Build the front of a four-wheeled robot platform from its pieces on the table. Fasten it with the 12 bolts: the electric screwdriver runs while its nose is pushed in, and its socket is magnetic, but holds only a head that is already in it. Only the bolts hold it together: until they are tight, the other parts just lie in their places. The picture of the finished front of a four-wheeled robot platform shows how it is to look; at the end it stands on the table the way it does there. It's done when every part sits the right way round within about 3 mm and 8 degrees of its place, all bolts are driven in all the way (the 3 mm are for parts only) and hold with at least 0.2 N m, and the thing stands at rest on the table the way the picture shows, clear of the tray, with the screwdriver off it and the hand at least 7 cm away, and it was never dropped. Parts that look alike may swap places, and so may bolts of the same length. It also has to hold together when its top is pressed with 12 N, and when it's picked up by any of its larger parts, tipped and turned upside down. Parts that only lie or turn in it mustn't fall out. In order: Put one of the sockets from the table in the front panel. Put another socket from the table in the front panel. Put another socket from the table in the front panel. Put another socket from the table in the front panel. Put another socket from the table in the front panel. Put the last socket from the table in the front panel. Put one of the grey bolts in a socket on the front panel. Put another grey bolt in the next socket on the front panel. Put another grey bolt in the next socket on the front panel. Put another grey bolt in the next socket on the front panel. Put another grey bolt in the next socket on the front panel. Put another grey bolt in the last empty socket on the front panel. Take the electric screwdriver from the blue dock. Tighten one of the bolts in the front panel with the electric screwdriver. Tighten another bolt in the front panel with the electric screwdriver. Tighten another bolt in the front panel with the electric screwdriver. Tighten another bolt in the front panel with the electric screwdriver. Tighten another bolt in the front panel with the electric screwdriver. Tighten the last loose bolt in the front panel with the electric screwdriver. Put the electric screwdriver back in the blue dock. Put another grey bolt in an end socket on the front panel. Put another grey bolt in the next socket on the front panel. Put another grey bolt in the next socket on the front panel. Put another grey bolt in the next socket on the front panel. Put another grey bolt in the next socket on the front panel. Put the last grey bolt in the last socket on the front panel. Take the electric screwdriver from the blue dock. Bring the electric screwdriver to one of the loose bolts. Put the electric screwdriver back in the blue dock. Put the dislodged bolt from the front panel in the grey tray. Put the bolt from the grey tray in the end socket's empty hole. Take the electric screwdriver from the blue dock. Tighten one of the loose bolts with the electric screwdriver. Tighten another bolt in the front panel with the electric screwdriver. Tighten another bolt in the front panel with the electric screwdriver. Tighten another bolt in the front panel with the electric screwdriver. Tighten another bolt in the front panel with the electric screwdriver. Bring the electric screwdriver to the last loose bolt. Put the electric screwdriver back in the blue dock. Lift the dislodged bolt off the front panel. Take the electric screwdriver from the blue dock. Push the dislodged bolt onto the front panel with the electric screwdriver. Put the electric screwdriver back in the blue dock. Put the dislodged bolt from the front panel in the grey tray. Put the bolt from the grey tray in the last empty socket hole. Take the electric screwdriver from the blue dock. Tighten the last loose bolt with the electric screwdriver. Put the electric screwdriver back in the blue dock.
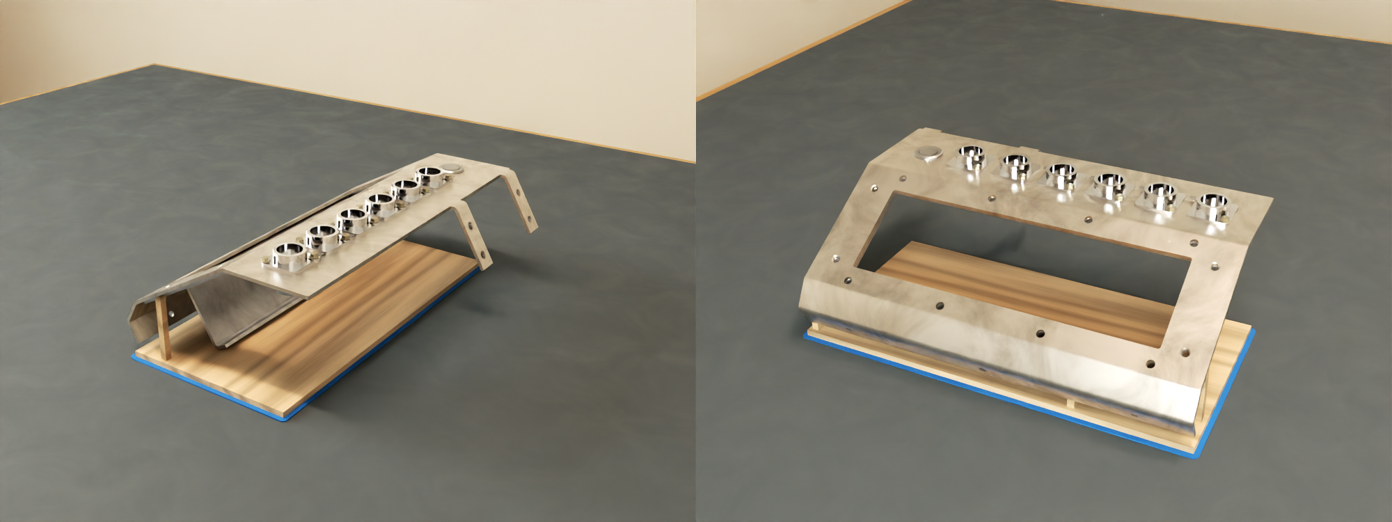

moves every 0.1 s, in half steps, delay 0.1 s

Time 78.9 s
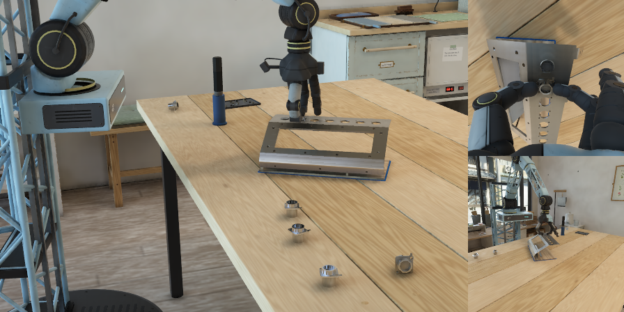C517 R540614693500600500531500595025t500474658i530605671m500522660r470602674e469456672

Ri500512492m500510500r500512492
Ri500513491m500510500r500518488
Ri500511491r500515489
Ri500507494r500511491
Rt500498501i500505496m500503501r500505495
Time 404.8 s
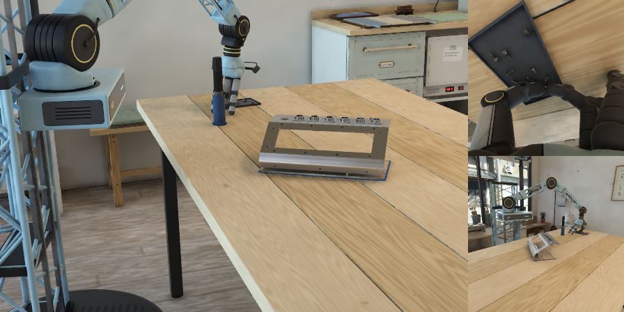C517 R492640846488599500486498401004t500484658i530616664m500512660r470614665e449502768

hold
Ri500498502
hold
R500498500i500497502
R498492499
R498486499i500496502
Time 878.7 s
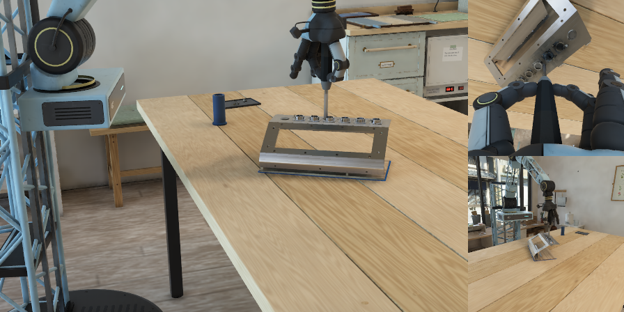C517 R557588692504600506454497589021t500474657i530606671m500519660r470594676e463450666

hold
R500506500
R500508500
hold
hold
hold
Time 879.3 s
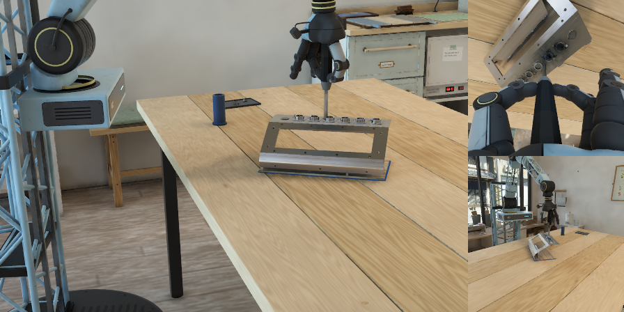C517 R557588692505600506454497589021t500474657i530606671m500519659r470594676e463450666

hold
R500508500
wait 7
R500504500
R500496500
R500488500
R500480500
R496472502
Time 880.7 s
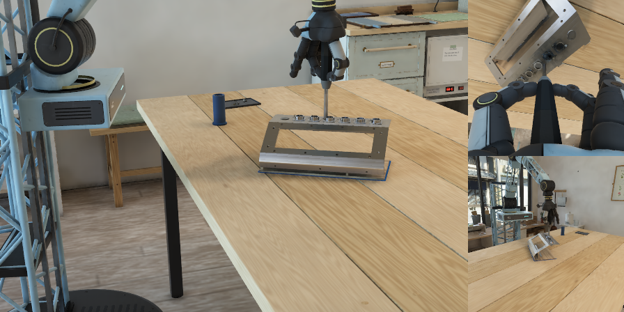C517 R557587692504600506454497589021t500474658i530606671m500519660r470594676e463450666

R485474503
R476488506
R475498508
R475502508
R481500505
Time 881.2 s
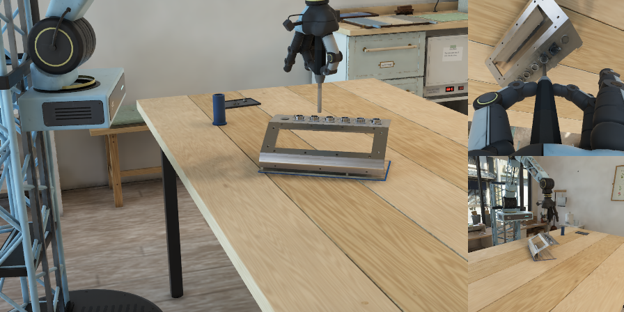C517 R553583693505600506454497589021t500474658i530606671m500519660r470594676e458447667

R487500503
hold
R499498502502500501500
hold
hold
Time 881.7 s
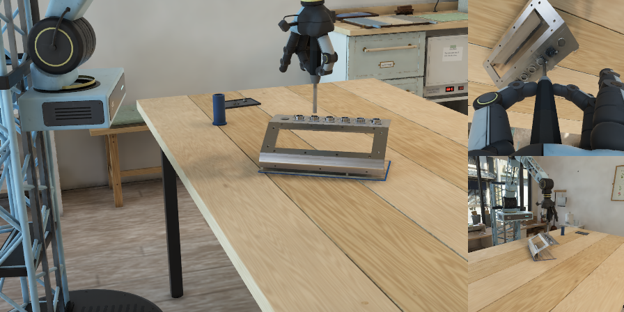C517 R551584694504600507454496589021t500474658i530606671m500519660r470594676e456446667

hold
hold
hold
hold
hold
hold
hold
hold
hold
hold
hold
hold
hold
hold
hold
hold
hold
Rt500512494
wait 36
R498498499
R494500501500500497500
R492500504
R488500505
R491500505
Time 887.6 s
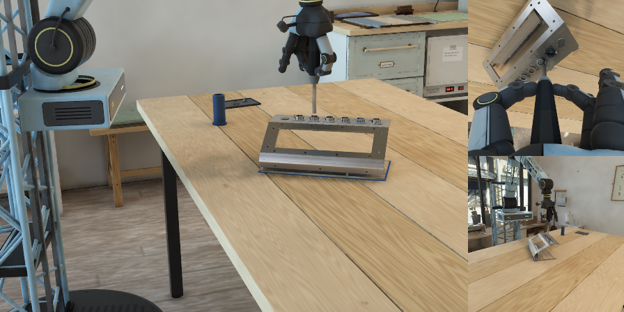C517 R550584694505600507454496589021t500474658i530606671m500519660r470594676e456446667

R495502503
R497502503
R499504502
hold
R498502499
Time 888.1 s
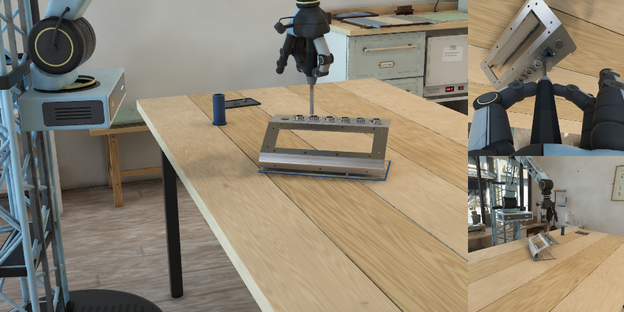C517 R548585695505600507454497589021t500474658i530606671m500519660r470594676e455445667

R498502499
R500502500
hold
R499502502
hold
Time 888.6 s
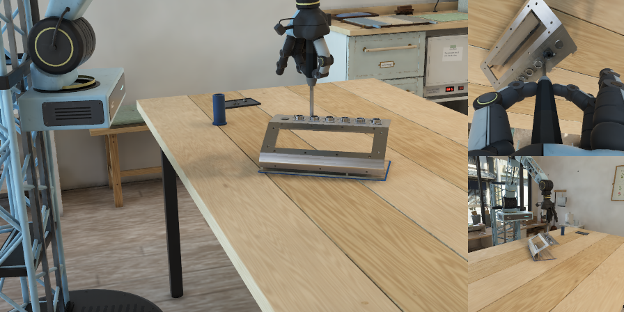C517 R548586695505600507454497589021t500474658i530606671m500519660r470594676e456446667

hold
hold
hold
hold
hold
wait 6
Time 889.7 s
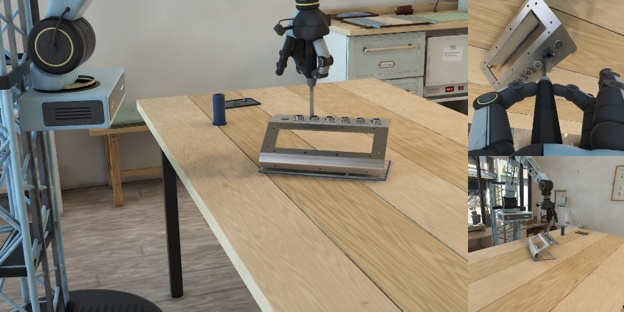C517 R548586695505600507454497589021t500474658i530606671m500519660r470594676e456446667

hold
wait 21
R501500498
hold
R504500498500500503500
R508500499498500509500
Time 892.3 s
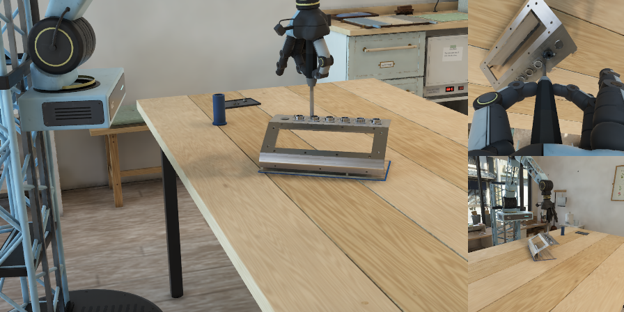C517 R548586695505600507454496589021t500474658i530606671m500519660r470594676e456446667

R513502500497500513500
R516504503497500516500
R517504504496500517500
R519506505495500519500
R518506507495500519500
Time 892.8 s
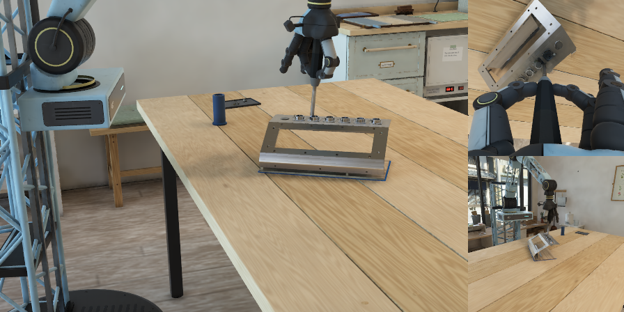C517 R551586695494600505455493589021t500474658i530606671m500519660r470594676e464451668

R516506506494500516500
R515504504496500515500
R512506505497500513500
R509506502498500512500
R509504502498500509500
